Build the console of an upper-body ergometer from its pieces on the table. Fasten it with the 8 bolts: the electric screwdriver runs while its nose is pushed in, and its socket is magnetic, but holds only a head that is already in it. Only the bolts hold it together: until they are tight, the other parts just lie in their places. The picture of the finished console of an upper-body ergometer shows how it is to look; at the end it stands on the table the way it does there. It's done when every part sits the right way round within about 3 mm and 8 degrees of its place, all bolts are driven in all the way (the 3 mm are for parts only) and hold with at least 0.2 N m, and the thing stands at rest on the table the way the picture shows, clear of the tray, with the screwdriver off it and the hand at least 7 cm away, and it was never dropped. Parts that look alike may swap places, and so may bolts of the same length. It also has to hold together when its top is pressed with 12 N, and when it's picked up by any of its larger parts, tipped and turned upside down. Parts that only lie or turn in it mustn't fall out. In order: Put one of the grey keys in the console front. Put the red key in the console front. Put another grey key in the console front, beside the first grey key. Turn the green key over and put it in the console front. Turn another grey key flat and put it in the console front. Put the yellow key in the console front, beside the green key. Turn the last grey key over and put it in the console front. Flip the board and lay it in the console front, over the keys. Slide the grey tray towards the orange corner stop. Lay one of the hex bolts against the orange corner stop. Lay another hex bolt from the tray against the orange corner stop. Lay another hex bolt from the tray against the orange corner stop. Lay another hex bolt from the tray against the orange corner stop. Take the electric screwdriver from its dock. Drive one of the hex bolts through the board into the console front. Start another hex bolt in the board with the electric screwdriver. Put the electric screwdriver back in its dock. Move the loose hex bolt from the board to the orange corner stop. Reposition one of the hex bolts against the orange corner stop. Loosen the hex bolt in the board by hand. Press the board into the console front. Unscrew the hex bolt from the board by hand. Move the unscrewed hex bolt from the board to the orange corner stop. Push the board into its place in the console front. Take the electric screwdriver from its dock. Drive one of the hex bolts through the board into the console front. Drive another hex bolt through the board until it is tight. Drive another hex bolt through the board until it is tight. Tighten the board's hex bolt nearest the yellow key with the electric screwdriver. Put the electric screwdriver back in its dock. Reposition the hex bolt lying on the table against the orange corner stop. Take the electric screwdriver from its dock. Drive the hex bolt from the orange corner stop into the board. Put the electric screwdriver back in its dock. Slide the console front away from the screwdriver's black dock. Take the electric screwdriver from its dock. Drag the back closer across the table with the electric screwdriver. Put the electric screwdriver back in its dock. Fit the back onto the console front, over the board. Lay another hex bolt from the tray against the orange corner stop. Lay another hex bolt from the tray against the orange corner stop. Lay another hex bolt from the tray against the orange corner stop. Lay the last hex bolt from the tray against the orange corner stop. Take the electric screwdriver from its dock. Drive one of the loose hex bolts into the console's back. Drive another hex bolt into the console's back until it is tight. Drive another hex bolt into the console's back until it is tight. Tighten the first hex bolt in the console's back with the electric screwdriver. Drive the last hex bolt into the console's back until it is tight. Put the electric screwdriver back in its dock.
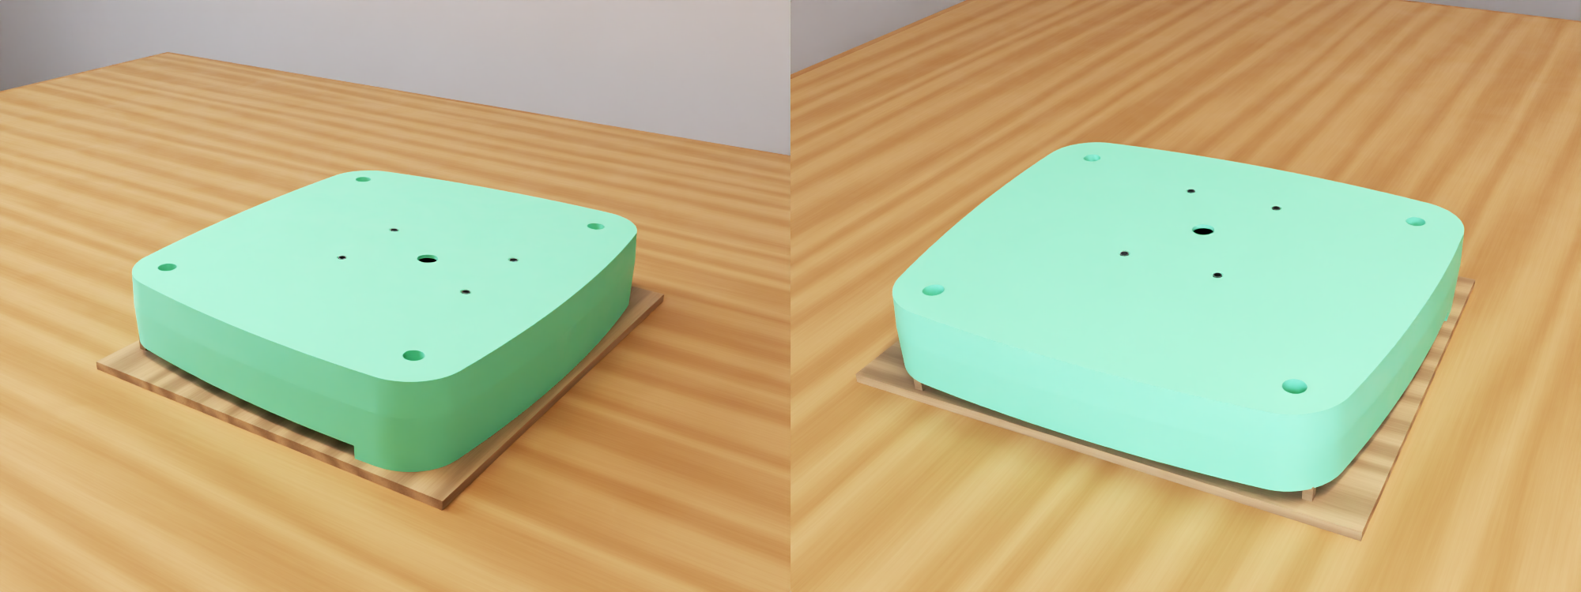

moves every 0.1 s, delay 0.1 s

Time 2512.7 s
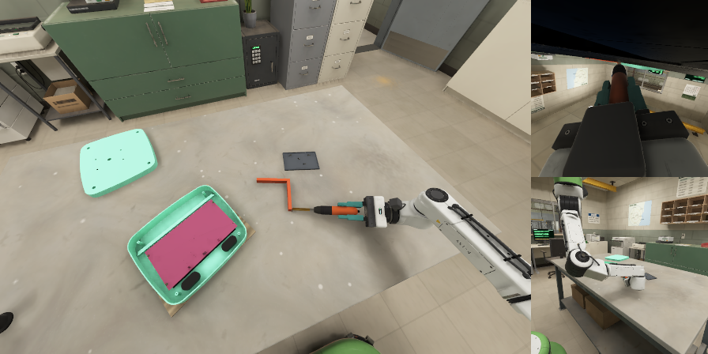C556 R562640310405526516493532405030e624588223 E480556

R511497499
R517495498
R519495497
R517495497500500500500
R512496498
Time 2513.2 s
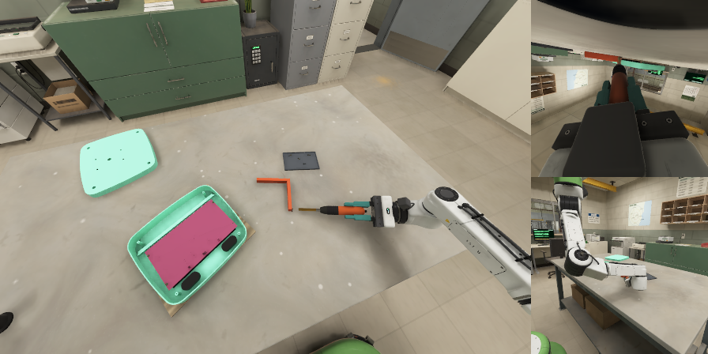C556 R568638309405528516494532405030e626585222 E480556

hold
hold
R500499500
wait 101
R500491499
R500479499
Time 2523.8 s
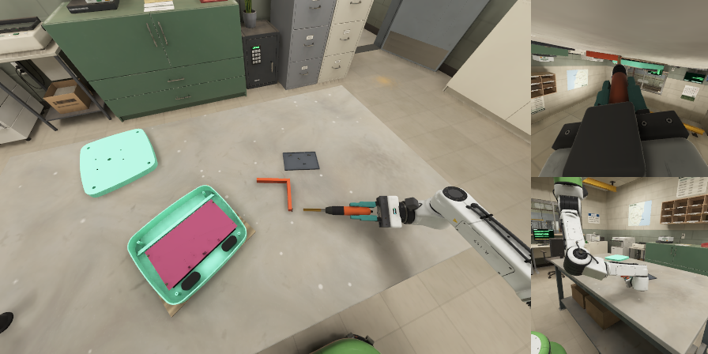C556 R571637309405528515494532405030e627584221 E480556

R491469500500500498500
R477464501501499494500
R467463502501498491500e519473504
R465465502501497490500
R464466502501497490500
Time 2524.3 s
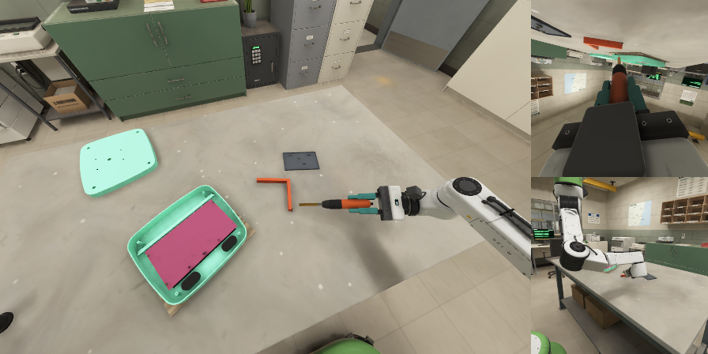C556 R561621309409538514499533405030e635573222 E480556

R463465502501498490500
R462467503501498489500
R460472504502498488500
R457478506502498487500
R454484507502497486500e494480556
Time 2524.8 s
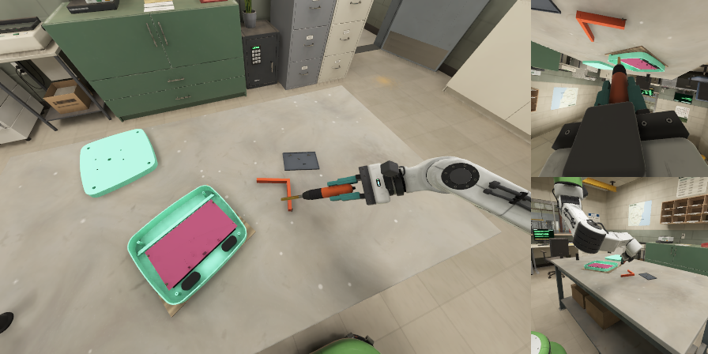C556 R541606311418557511510533406030e641556240 E480556

R452490507502497486500
R452495507502497485500
R452498507502497485500
R451500507501497485500
R451498506501497485500
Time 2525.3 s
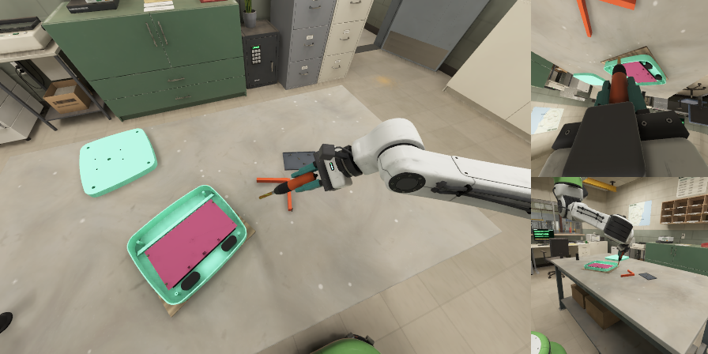C556 R516602314437577508525531408030e627553273 E480556

R452495505500496485500e446483564
R452492504500496486500
R452492502500495486500
R452493502500495485500e431472547
R453492503499495485500
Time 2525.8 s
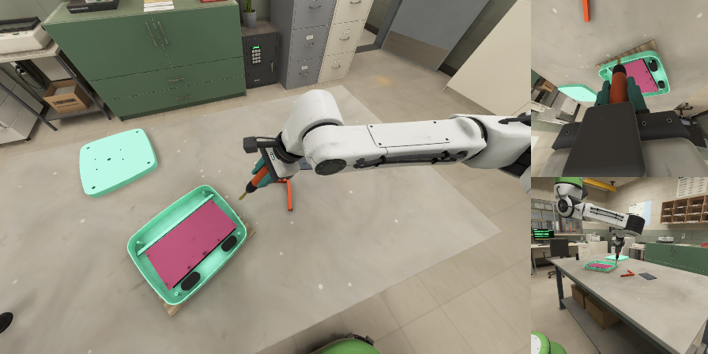C556 R491600316459591504540521411030e596542303 E480556

R453493505499495485500
R453495506500495485500
R453496506500495485500e421478515
R453497505500496486500
R460497503500497488500
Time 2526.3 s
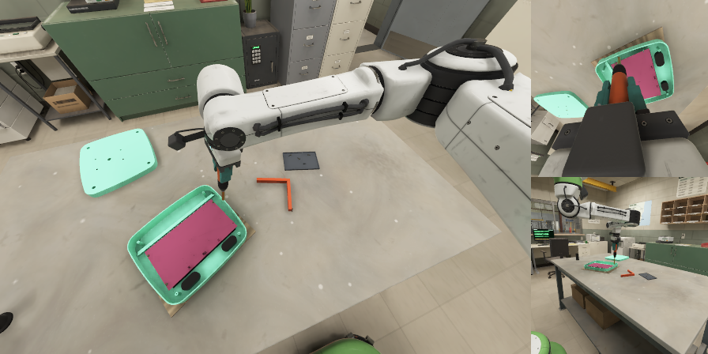C556 R466598319487599500551507415030e556531314 E480556

R470498502500497491500
R483497502500498495500
hold
hold
hold
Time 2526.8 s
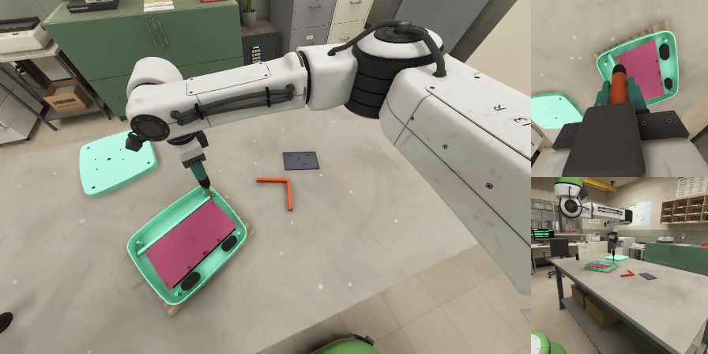C556 R455597320498600499555500416030e542529313 E480556

R500499500
hold
R500499500500500499500
hold
hold
hold
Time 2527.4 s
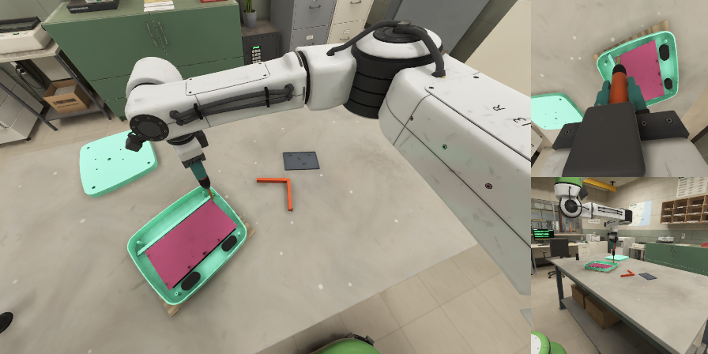C556 R455598320499600499555500416030e541529312 E480556

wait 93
R499502499
R497508498e497502499
R497512498
R498512499
R500509499
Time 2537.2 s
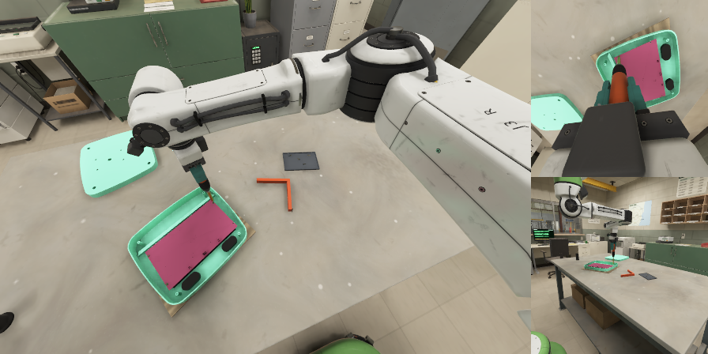C556 R454602320499600499555500416030e540532312 E480556

R500504499
hold
hold
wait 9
R500499501
hold
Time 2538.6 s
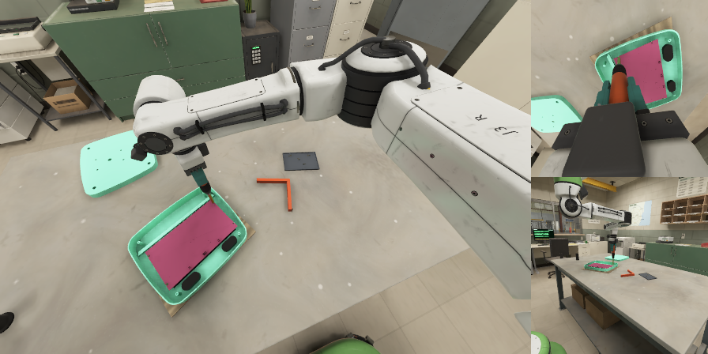C556 R454604320499600499555500416030e540533312 E480556

R500500500
R500500500
R500501500
R500501500
R500502500
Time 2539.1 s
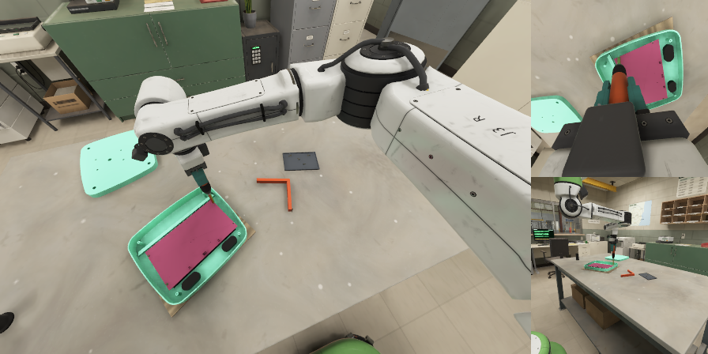C556 R454605320499600499555500416030e539533312 E480556

R500499500
hold
hold
hold
hold
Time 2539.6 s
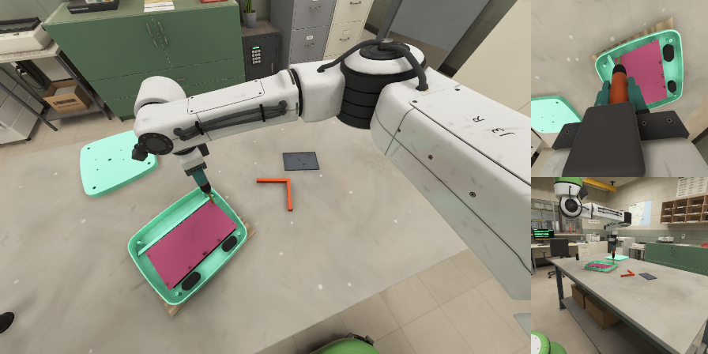C556 R454605320499600499555500416030e539533312 E480556

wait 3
R500498500
R500497500
hold
R501498499
R501499499
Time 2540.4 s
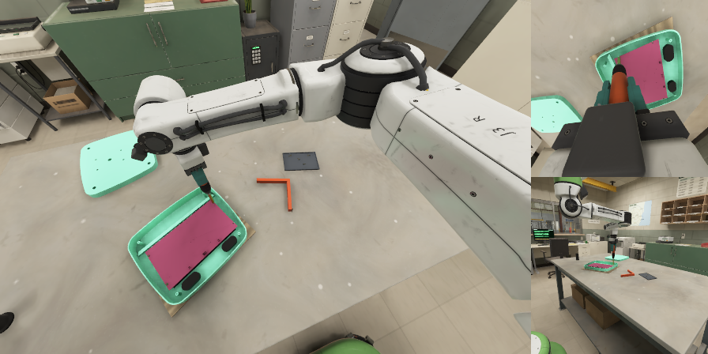C556 R454604320499600499555500416030e539533312 E480556

R500500499
R500501500
R500501500
R500501500
R500502500
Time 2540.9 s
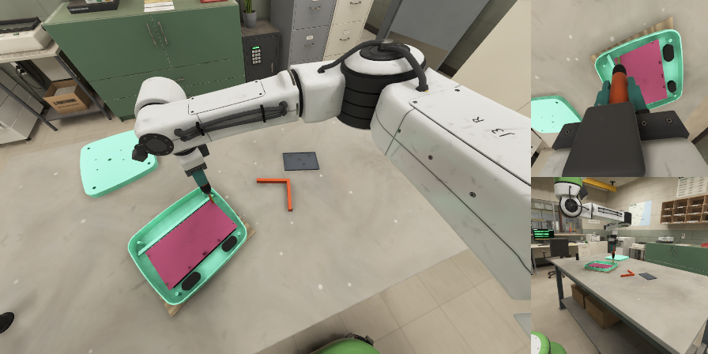C556 R454605320499600499555500416030e540533312 E480556

R500502500
R500498500
hold
hold
hold
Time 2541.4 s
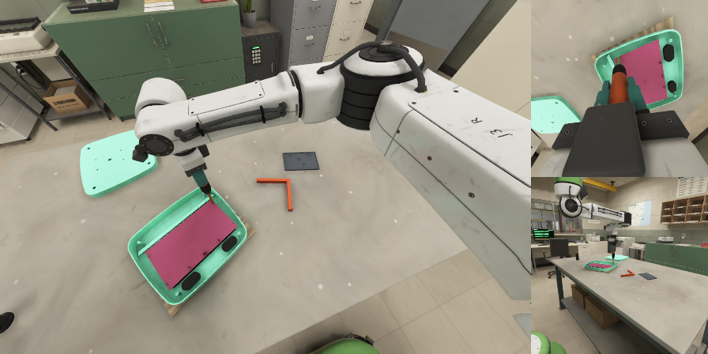C556 R454605320499600499555500416030e539534312 E480556

hold
hold
hold
hold
R501499500
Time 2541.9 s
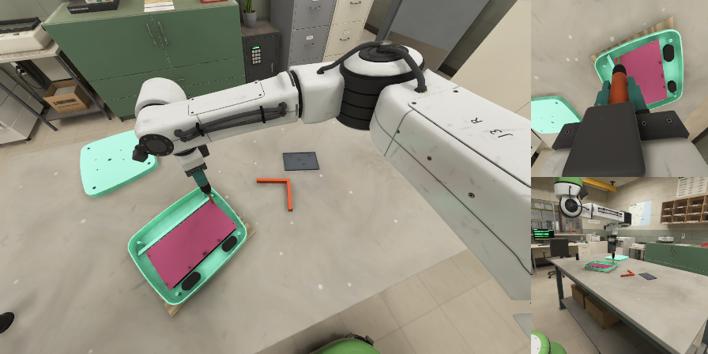C556 R454605320499600499555500416030e539534312 E480556

R501500500
R500501500
hold
R500502500
R500503499
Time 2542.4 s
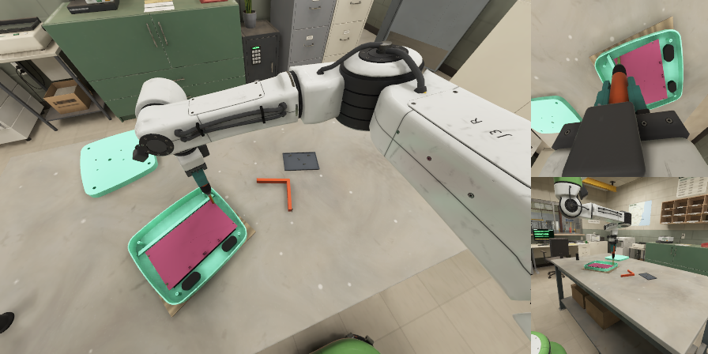C556 R454605320499600499555500416030e539534312 E480556

R500504499
R501504499
R501504499
R501505500
hold
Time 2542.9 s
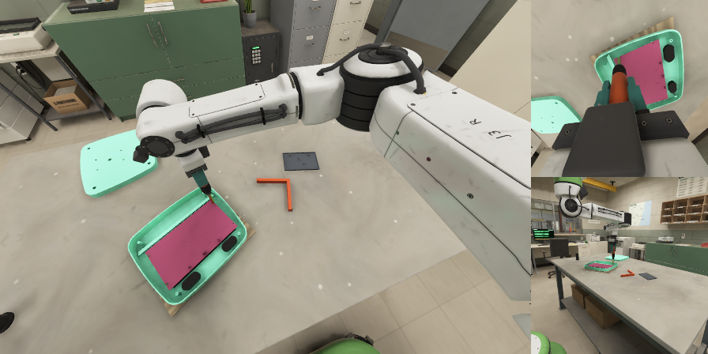C556 R454606320499600499555500416030e539534312 E480556

R501504500
hold
R501503500
R501503501
hold
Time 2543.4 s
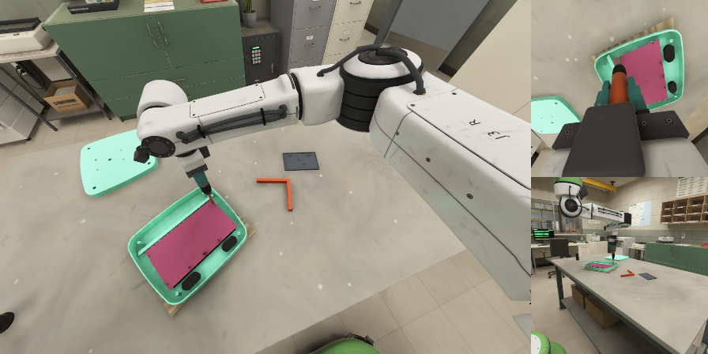C556 R454606320498600499555500416030e540535312 E480556

hold
R500503500
hold
R499503500
hold
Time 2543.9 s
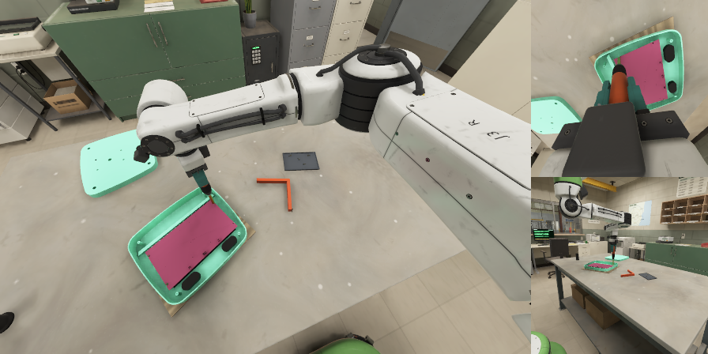C556 R454606320499600499555499416030e539535312 E480556

hold
R500502499
hold
R500503499
R501503499
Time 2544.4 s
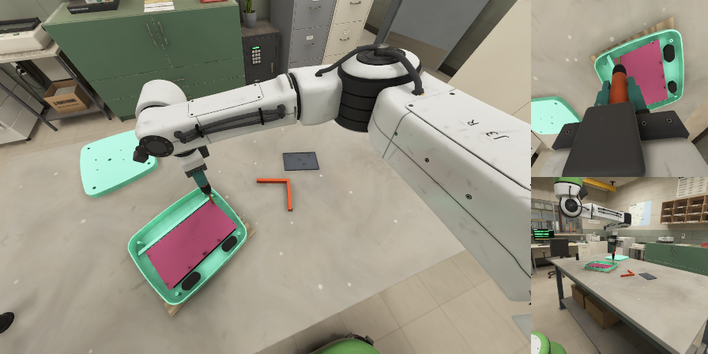C556 R454606320499600499555500416030e539535312 E480556

hold
hold
hold
hold
hold
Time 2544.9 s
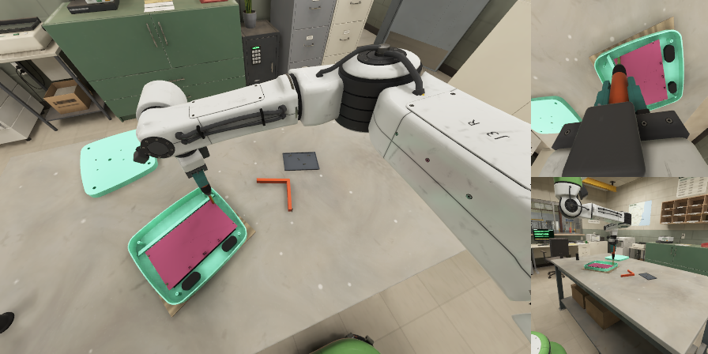C556 R454606320499600499555500416030e539535312 E480556

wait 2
R500502500
R500500500
R500497500
R501496500
R501493500
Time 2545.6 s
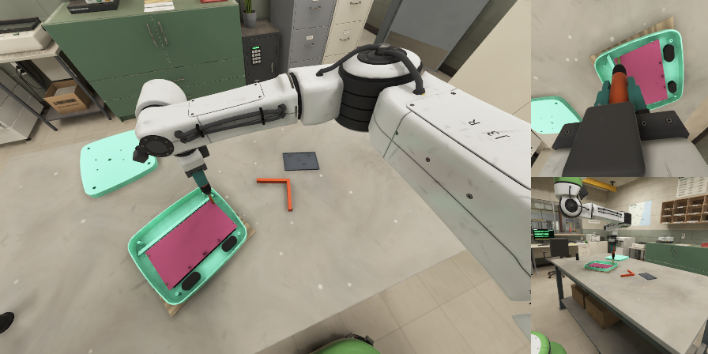C556 R454606320499600499555500416030e540535312 E480556

R501489501
R501485501
R503486501
R503488502
R502493501
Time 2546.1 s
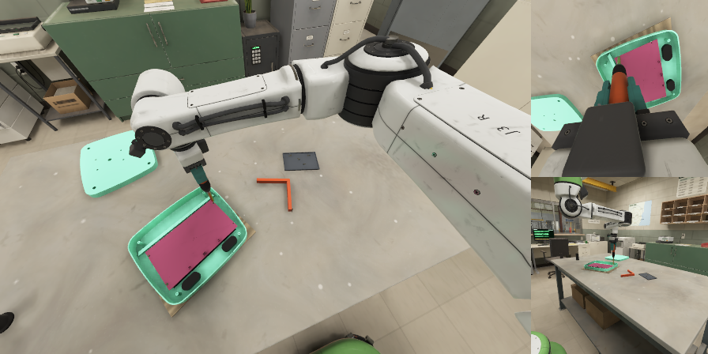C556 R455601320499600499555500416030e541532312 E480556

R500497500
hold
hold
hold
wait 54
R499493499500497500500e499493500
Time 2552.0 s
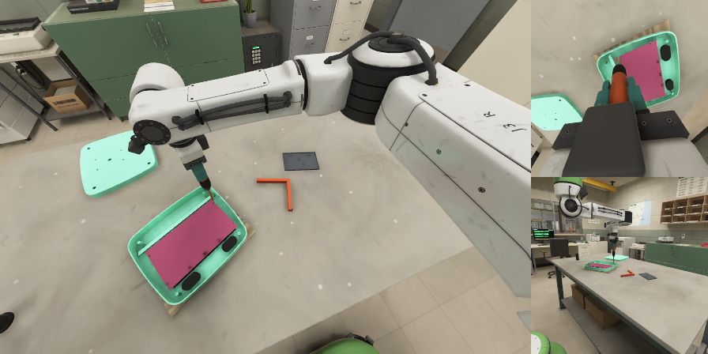C556 R455600321499600499555500416030e541531312 E480556

R498484497500493500500
R494479493500484500500
R491481488500473500500
R489482486500467500500e490488499
R488481486500465500500
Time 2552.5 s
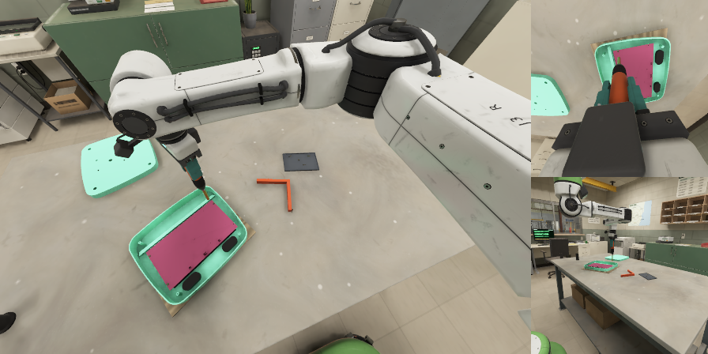C556 R452593316499600499580500440030e538527312 E480556

R487482485500464500500
R487483485501464500500e488490497
R488487485501465500500
R488489486500465500500
R487492486500465500500e487496496
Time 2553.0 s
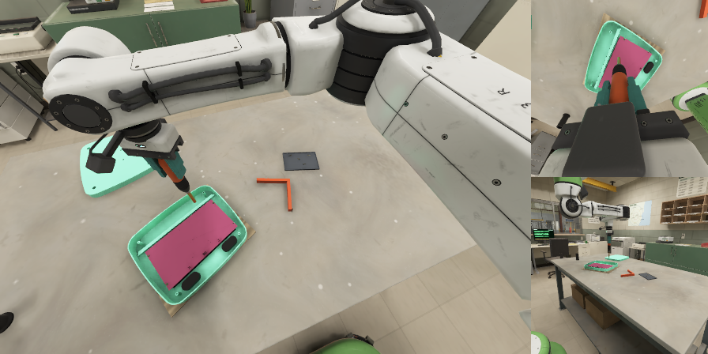C556 R446584310499600500600501494030e533522311 E480556

R487494486500465500500
R488495485500464500500
R488497486501464500500e487498496
R488499486501465500500
R488499486500465500500
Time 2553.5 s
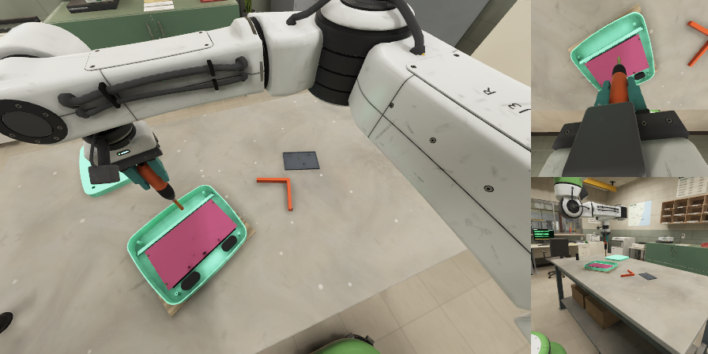C556 R439582302500600500583500556030e526521309 E480556

R489499486500464500500e487500495
R488498485500464500500
R488498484501465500500
R487498485501465500500e485498494
R488498485500464500500
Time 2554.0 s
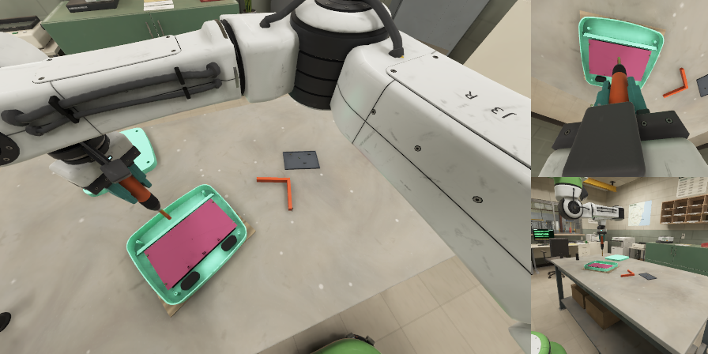C556 R430584296500600501526499597030e515523309 E480556

R489499485500464499500
R489501485500465499500e487501493
R488499485500465500500
R488498485500464500500
R487498485500464500500e486499492
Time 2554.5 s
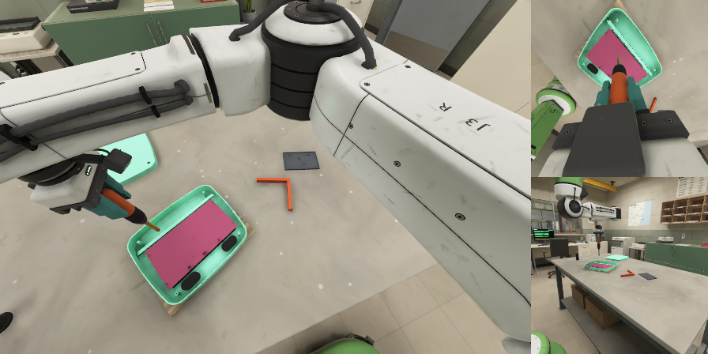C556 R426582286500600501464500593030e510522302 E480556

R487499485500465500500
R488499486501465500500
R488500486501465500500e487499492
R488499486500466500500
R490498488500471500500
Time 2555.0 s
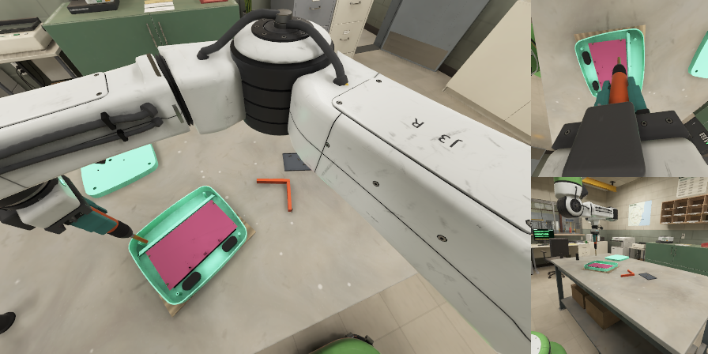C556 R419583279500600501416499554030e503523297 E480556

R493500491500478500500
R495498495500487500500
hold
hold
hold
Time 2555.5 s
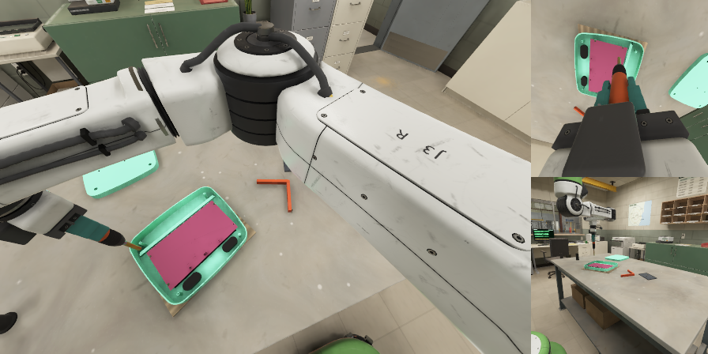C557 R416589277500600501406499534030e500529298 E480556

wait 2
B500503500
B499509500
B499516500
B499522500
B498527499
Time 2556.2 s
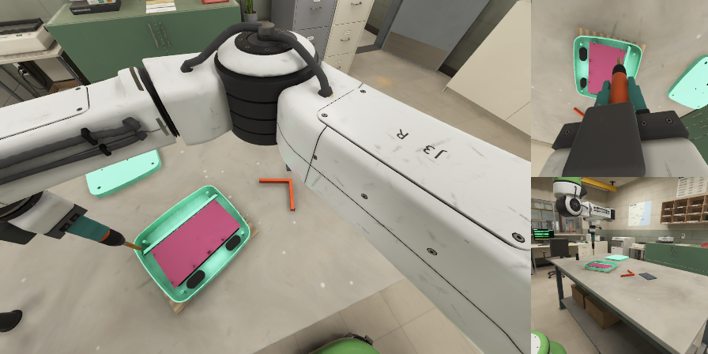C556 R412588278500600501406499535030e495528297 E480556

B497533499
B497539500
B497543500
B497547499
B496550499
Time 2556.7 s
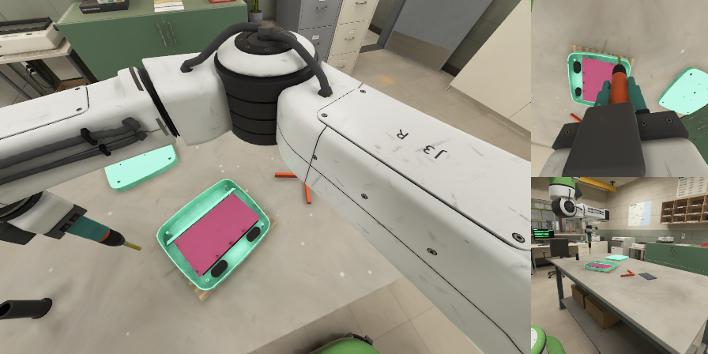C556 R412586275500600501406499534030e495526295 E480556

B496553500
B496555500
B496555499
B496555499
B496554499
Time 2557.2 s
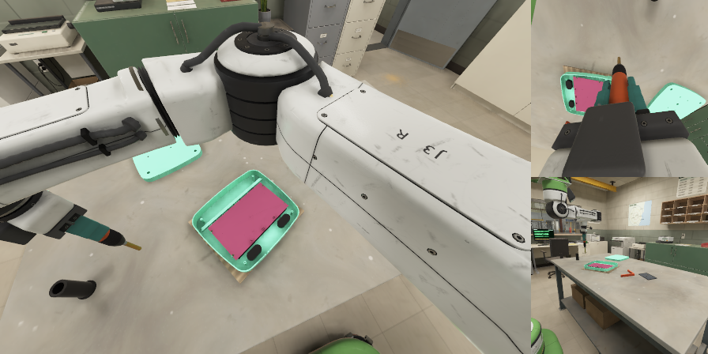C556 R412588277500600501406499534030e493528296 E480556

B496553499
B497550500
B497547500
B497543499
B497539499
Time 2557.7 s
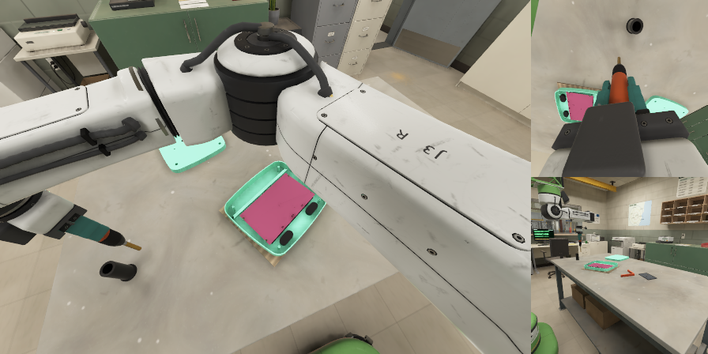C556 R414590275500600501406499534030e496530294 E480556

B497534500
B498528500
B499522500
B499515500
B499509500
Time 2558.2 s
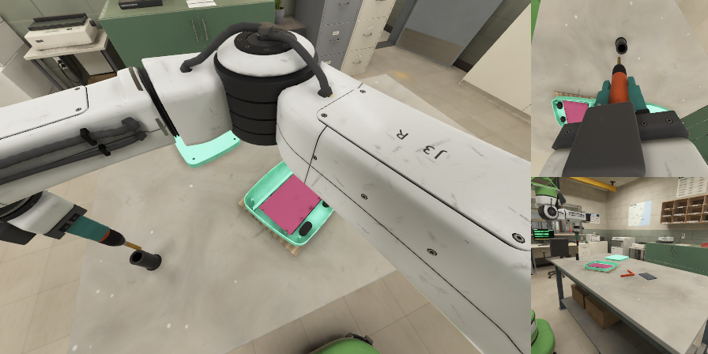C556 R415587279500600501406499535030e498527299 E480556

hold
hold
hold
hold
hold
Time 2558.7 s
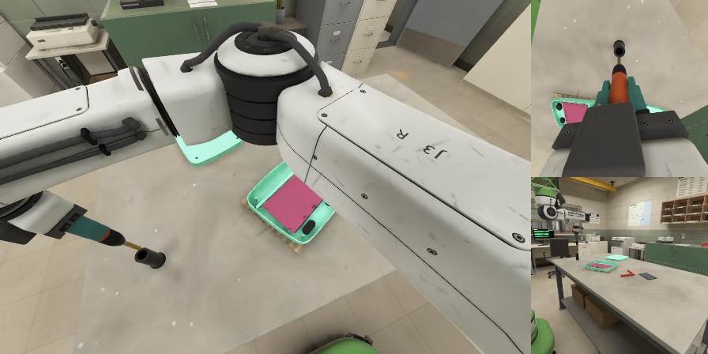C556 R414588275500600501406499535030e497528295 E480556

hold
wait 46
R500502499
R497510497
R495520495500499500500
R495525494
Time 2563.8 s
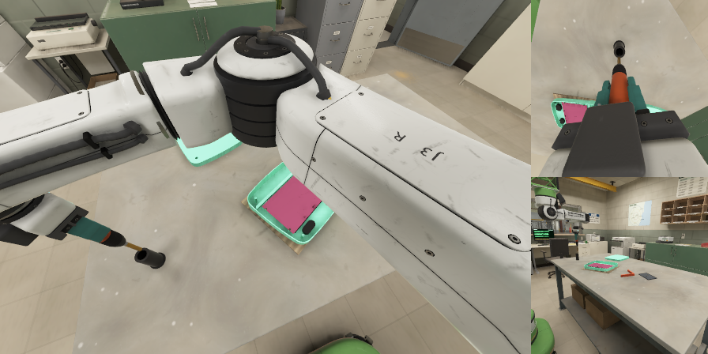C556 R413590275500600501406499535030e497529295 E480556

R497527496
R499527497e498514497
R500528499
R500528500
R500527500
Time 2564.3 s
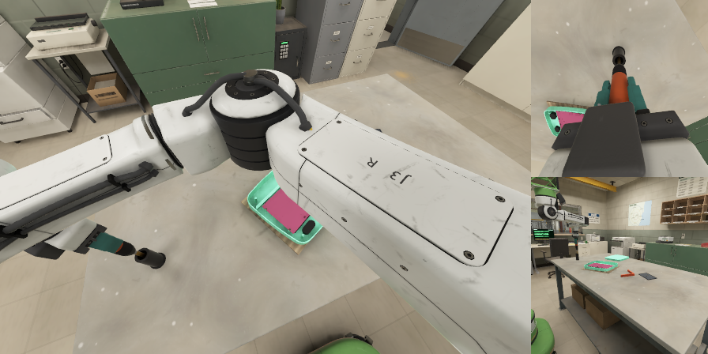C556 R412606273500600501406500534030e495539292 E480556

R500523500
R500517501e499507498
R500509500
hold
hold
